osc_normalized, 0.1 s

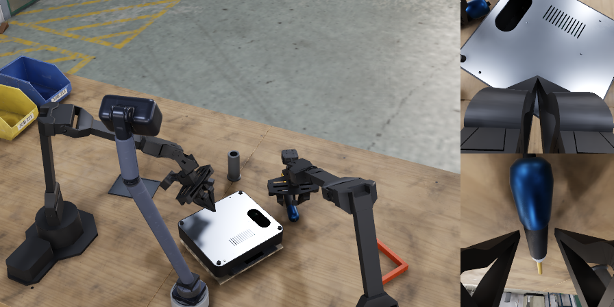R 447 -115 27, 27 15 -95, -50 86 -1, 46. L 246 55 108, 1 -50 -87, -100 0 -1, 0. Camera -810 -521 1282, 70 34 -63, 42 -91 -2

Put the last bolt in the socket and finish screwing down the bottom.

[-0.001, -0.001, -0.026, 0.000, 0.000, 0.000, -0.40, 0.000, 0.000, 0.000, 0.000, 0.000, 0.000, 1.00]
